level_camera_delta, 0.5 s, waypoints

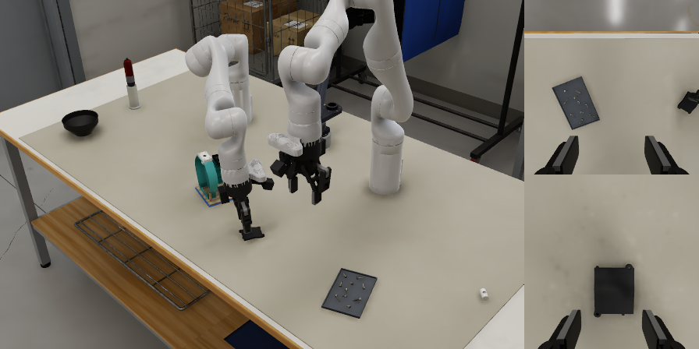R -91 1041 1380, 9 100 3, 25 1 -97, 59. L 65 814 1183, 0 100 0, -70 0 71, 63. Camera 1095, -2 54 84, 100 4 0

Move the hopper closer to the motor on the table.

R410450534502502501492 L500500500
